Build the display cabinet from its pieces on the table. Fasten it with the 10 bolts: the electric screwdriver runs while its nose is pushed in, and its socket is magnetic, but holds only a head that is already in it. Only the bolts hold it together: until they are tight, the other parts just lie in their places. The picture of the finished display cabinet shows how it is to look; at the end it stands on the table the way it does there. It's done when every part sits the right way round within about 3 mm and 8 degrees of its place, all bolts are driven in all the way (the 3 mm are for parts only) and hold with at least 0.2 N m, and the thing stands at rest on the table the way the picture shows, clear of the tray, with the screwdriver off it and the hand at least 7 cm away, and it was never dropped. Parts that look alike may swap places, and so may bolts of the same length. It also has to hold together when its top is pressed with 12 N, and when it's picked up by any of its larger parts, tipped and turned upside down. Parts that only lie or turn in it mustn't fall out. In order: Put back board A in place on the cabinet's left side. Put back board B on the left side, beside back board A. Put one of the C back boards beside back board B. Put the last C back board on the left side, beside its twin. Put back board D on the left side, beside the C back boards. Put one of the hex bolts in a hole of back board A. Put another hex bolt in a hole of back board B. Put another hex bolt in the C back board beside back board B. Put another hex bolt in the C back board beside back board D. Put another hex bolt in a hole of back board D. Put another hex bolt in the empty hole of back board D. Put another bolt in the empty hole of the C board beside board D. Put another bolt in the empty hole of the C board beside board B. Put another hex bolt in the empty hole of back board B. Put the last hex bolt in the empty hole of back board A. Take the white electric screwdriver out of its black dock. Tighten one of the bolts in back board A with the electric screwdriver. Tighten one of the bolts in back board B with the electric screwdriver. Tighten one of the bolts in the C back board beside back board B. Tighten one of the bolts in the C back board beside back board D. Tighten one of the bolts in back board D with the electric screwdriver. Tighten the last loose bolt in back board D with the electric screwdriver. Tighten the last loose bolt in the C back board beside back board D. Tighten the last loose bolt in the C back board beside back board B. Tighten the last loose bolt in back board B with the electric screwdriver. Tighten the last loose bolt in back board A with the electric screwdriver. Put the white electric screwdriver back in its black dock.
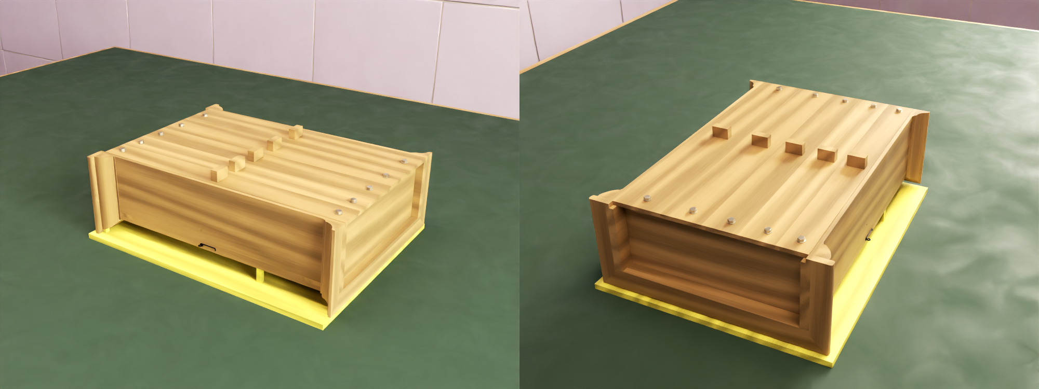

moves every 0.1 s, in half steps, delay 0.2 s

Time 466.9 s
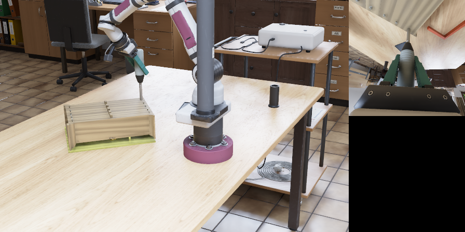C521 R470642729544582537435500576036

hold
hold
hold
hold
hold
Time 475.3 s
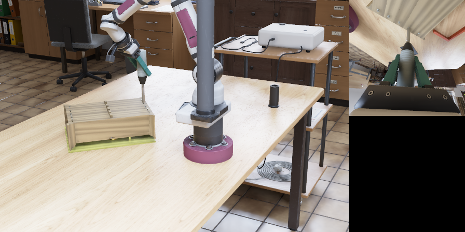C521 R473640718543582537435500576036

R502508499
R500506500500500500500
R500506500
hold
hold
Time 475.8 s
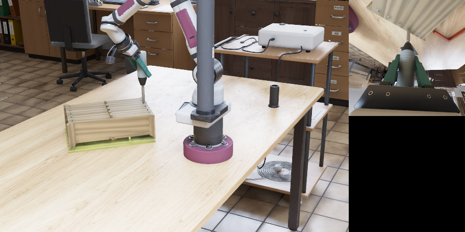C521 R473641718544582537435500576036

hold
hold
hold
hold
hold
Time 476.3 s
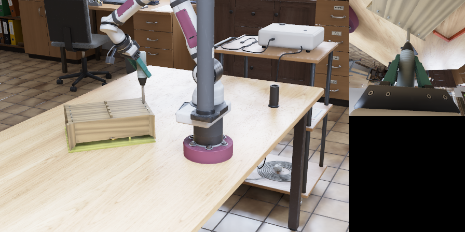C521 R473641718544582537435500576036

hold
hold
R500506500
hold
hold
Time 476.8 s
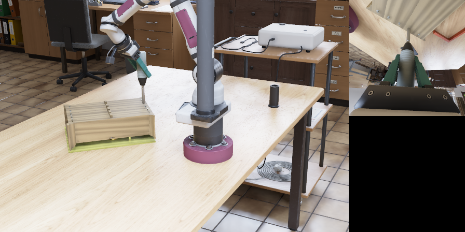C521 R473641718544582537435500576036

hold
hold
hold
hold
hold
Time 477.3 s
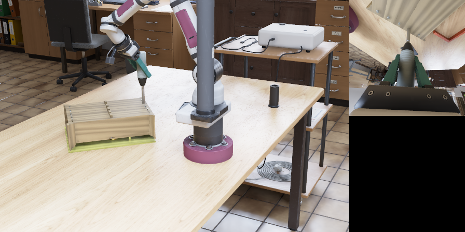C521 R473641718544582537435500576036

hold
hold
hold
R500506500
hold
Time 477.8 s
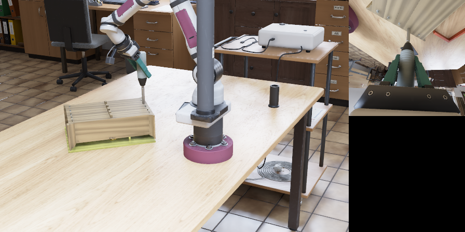C521 R473641718544582537435500576036

hold
R501504502
hold
hold
R500506500
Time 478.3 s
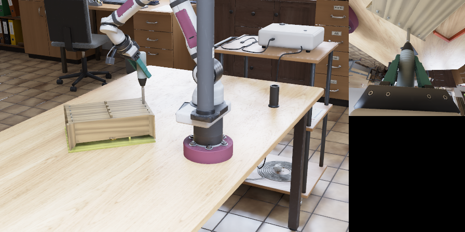C521 R473642718544582536435501576036

hold
hold
hold
hold
hold
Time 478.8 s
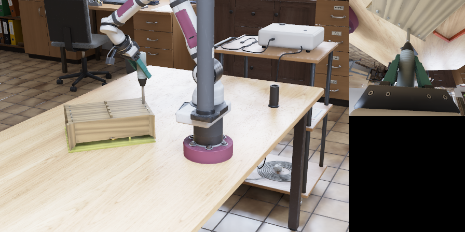C521 R473642718544582537435500576036

hold
hold
hold
hold
R500504500
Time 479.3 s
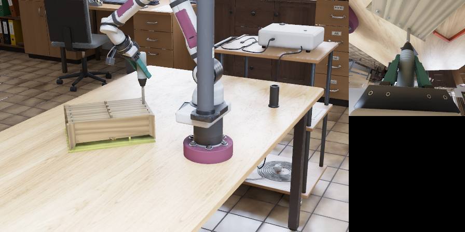C521 R473642718544582537435500576036

hold
hold
R498506501
hold
hold
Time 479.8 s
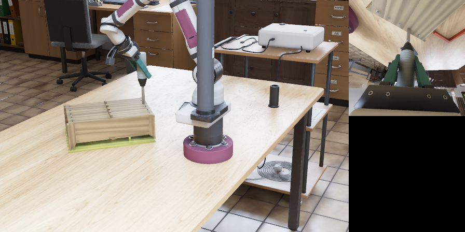C521 R473642718544582537435500576036

hold
hold
hold
hold
hold
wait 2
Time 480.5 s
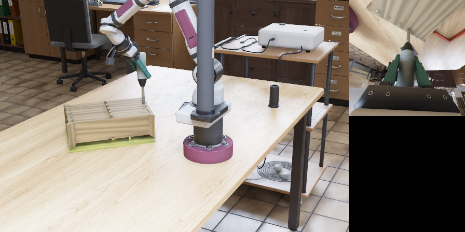C521 R473642718544582537435501576036

hold
hold
hold
hold
hold
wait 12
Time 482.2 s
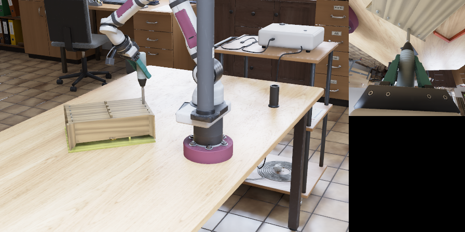C521 R473642718544582537435501576036

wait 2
R500502500
R500494500
R500486500
R499480496
R501476487
R506484472
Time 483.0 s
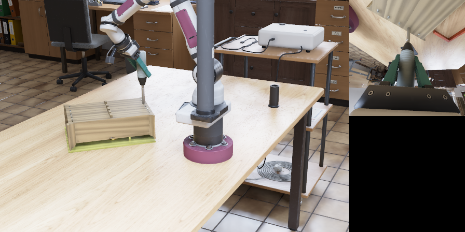C521 R473640717544582536435500576036

R511494463
R511502463
R508506471
R505508485
R502508495
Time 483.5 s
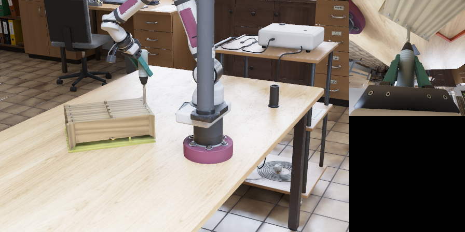C521 R475638710543582537435500576036

R500506500
R500506500
R500508500
R500508500
R500508500
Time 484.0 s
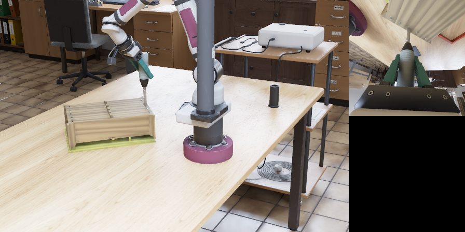C521 R475640709543582536436500576036

hold
R501506502
hold
hold
R500504500
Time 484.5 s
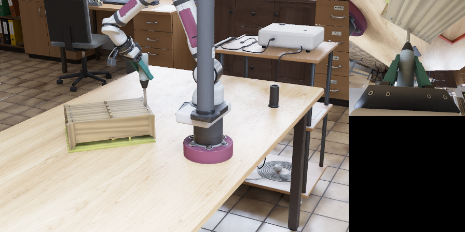C521 R475641709544582536435501576036

hold
hold
hold
hold
hold
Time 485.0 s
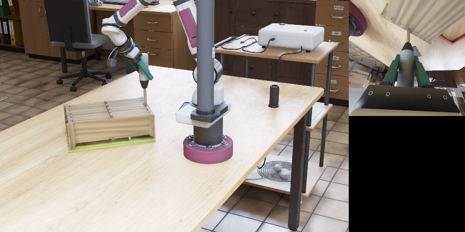C521 R475641709544582536435500576036

R500506500
hold
hold
hold
hold
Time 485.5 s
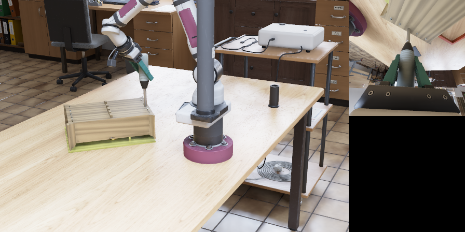C521 R475641709544582537435500576036

hold
R500506500
hold
hold
hold
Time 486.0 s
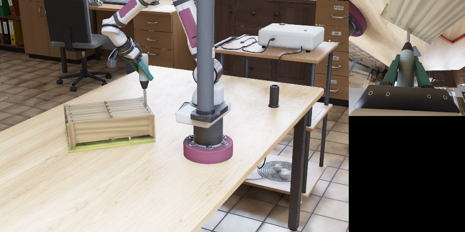C521 R475641709544582537435500576036

hold
hold
hold
hold
R500506500
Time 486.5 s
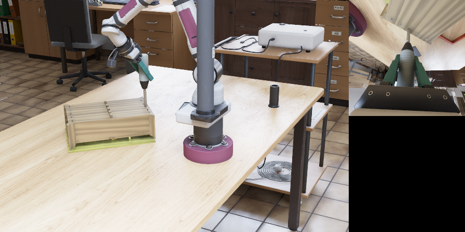C521 R475641709544582537435500576036

hold
hold
R503504501
hold
R500506500
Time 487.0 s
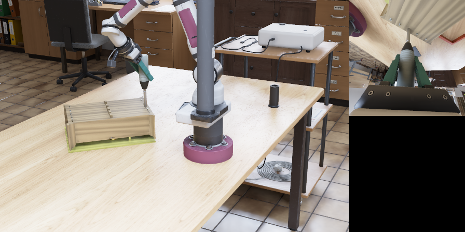C521 R475642709544582537435500576036

hold
hold
R501504502
hold
hold
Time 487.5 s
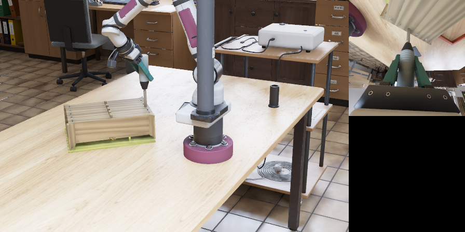C521 R475642709544582537435500576036

hold
R500504500
hold
R500506500
hold
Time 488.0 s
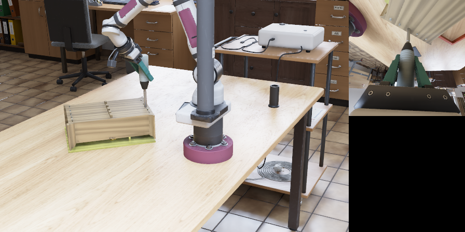C521 R475642709544582537435500576036

hold
hold
hold
hold
hold
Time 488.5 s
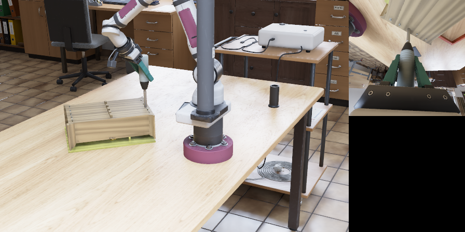C521 R475642709544582537435500576036

hold
hold
hold
hold
hold
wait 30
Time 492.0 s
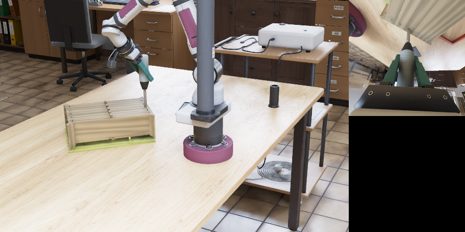C521 R475642709544582537435500576036

hold
hold
hold
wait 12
R500500500
R500492500
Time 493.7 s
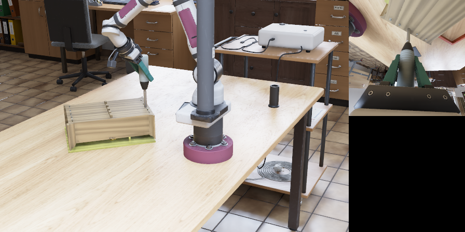C521 R475642709544582537435500576036

R500484500
R500478496
R504476483
R511486468
R511496463
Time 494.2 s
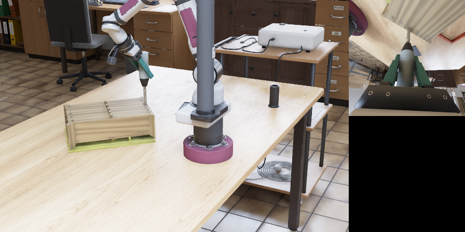C521 R475638708543582537435500576036

R508502467
R504506477
R501510491
R499510498
R498506501
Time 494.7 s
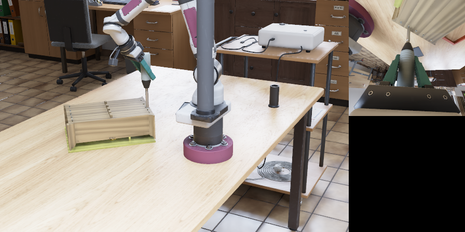C521 R477639700543582537435500576036

R498506501
hold
R501506502
R500506500
R500506500
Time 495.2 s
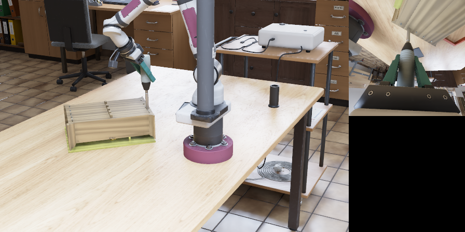C521 R477640700544582537435500576036

R502506499
hold
hold
hold
hold
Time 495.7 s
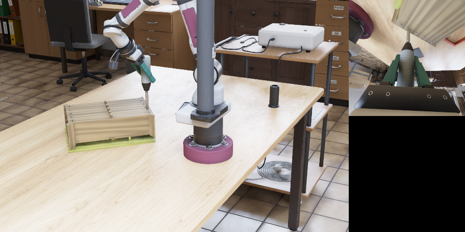C521 R477641700543582537435500576036

hold
hold
hold
hold
R500506500
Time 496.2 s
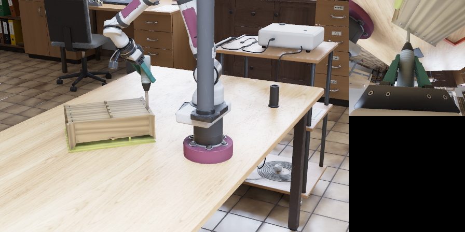C521 R477641700543582537435500576036

hold
hold
hold
hold
hold
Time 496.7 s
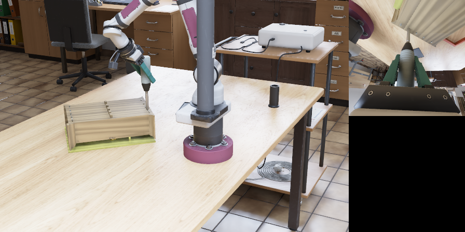C521 R477641700544582537435500576036

hold
hold
R500506500
hold
hold
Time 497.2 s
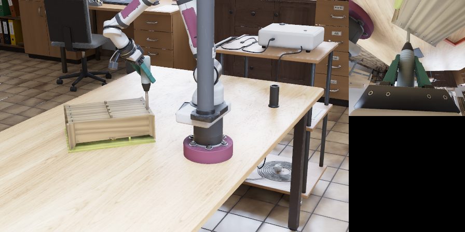C521 R477641700544582537435500576036

hold
hold
hold
R500506500
hold
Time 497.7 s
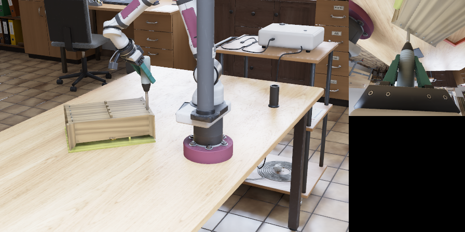C521 R477641700544582537435500576036

hold
R501504502
hold
hold
hold
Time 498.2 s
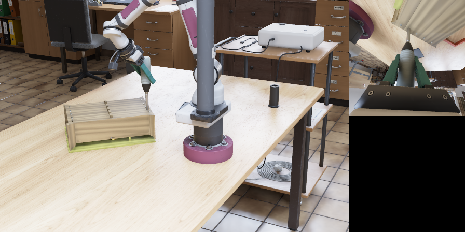C521 R477642700544582537435500576036

R503504501
hold
R502504499
hold
R500506500
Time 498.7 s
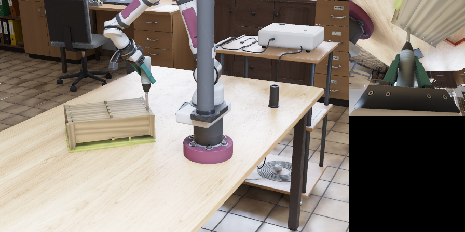C521 R477642700543582536435500576036

hold
hold
hold
hold
hold
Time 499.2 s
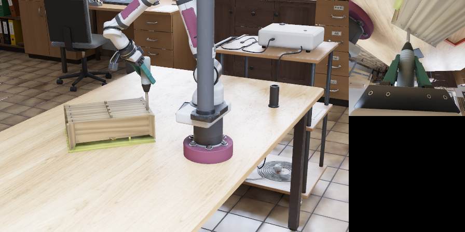C521 R477642700543582537435500576036

hold
hold
hold
hold
hold
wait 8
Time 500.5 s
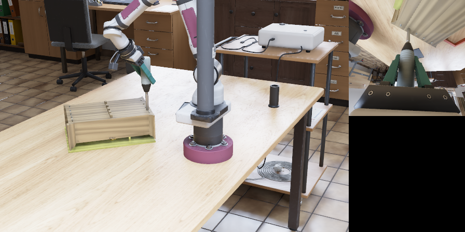C521 R477642700543582537435500576036

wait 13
R501498502
R500490500
R501482497
R503476490
R506480476
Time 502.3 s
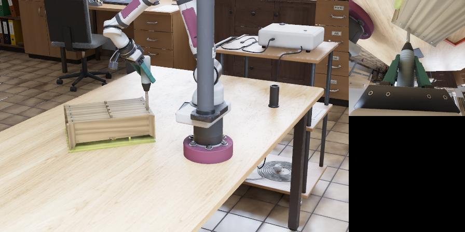C521 R477641700543582537435500576036

R508490467
R507502469
R506508478
R504510488
R500508496
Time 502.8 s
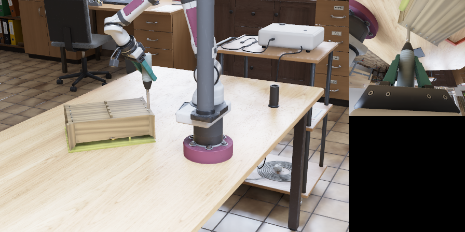C521 R479638695543582537435500576036

R500506500
R501506502
R500504500
R500506500
R500506500
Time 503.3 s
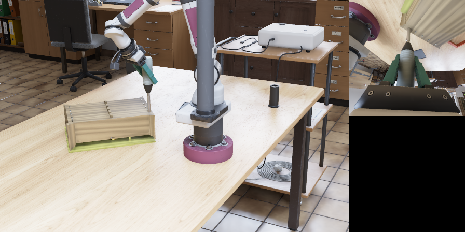C521 R479640693543582537435500576036

R500506500
hold
hold
hold
R502506499
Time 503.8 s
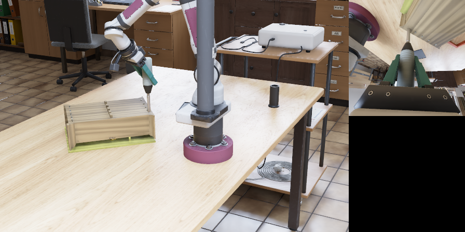C521 R479641693543582537435500576036

hold
hold
hold
R501504502
hold
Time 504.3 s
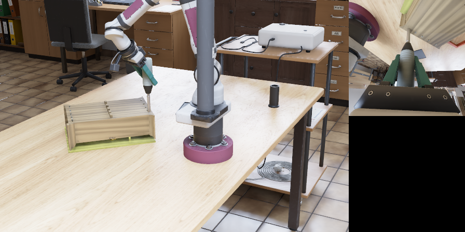C521 R479641693543582537435500576036

R500504500
hold
hold
hold
hold
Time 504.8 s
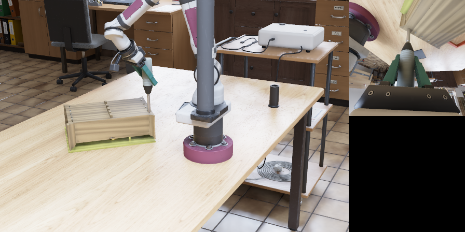C521 R479641693543582537435500576036

R500504500
R500506500
hold
R502504499
hold
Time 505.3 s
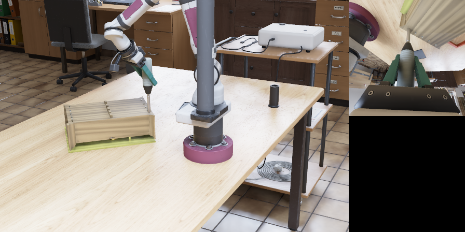C521 R479641693544582537435500576036

hold
hold
hold
R502504499
hold
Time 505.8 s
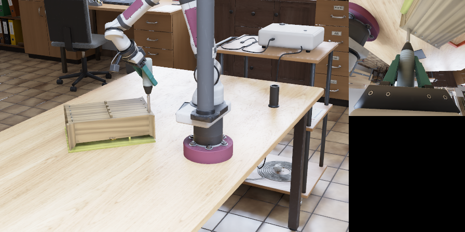C521 R479641693543582537435500576036

hold
R500506500
hold
hold
hold
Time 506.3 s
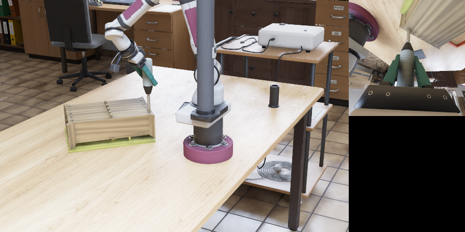C521 R479642693543582537435500576036

hold
hold
hold
R501506502
hold
